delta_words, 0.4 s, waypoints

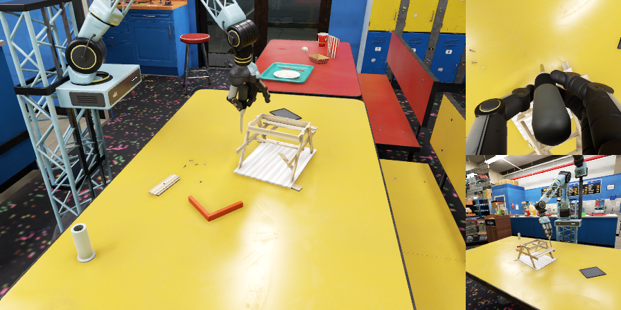R 38 514 1311, 3 98 20, 80 -15 58, 22, tips 0 -21 175, 30 19 177, 0 24 178, -30 95 176. Base. Camera 729, 0 49 87, 100 1 0

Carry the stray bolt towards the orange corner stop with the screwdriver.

R left 67 down 17 near 94 tipaway 10 cw 25 tipleft 2 close 15t500522490i500479490m500483494 B500500500
